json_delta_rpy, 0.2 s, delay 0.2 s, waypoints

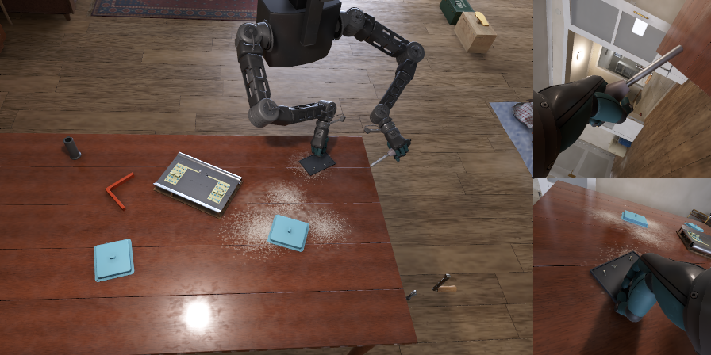R 402 15 -1, 21 17 -96, 63 -78 0, 3, tips 18 34 106, 19 60 108, 6 44 74, -10 40 66. L 615 282 120, 57 39 -72, -82 29 -50, 0, tips 36 -63 103, 20 -35 70, 5 -33 70, -9 -31 65. Base. Camera 1382 -778 1419, -53 28 -80, 36 93 8

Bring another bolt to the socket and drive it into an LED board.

{"right": {"position": {"x": 1.0, "y": -0.2, "z": -2.2}, "rotation": {"roll": 0.1, "pitch": -0.5, "yaw": 0.1}, "grip": 0.02, "thumb": {"thumb_x": 0.1, "thumb_y": -0.1, "thumb_z": -0.1}, "index": {"index_x": -0.1, "index_y": -0.9, "index_z": -0.1}, "middle": {"middle_x": 0.0, "middle_y": 0.0, "middle_z": 0.2}, "ring": {"ring_x": 0.0, "ring_y": 0.2, "ring_z": -0.4}}, "left": {"position": {"x": 0.2, "y": -0.2, "z": 1.7}, "rotation": {"roll": -0.3, "pitch": 0.3, "yaw": 0.0}, "thumb": {"thumb_x": -0.9, "thumb_y": -1.4, "thumb_z": -1.1}, "index": {"index_x": 1.3, "index_y": -9.2, "index_z": -13.8}, "middle": {"middle_x": 0.1, "middle_y": -15.0, "middle_z": -8.1}, "ring": {"ring_x": -1.5, "ring_y": -12.0, "ring_z": -13.0}}}
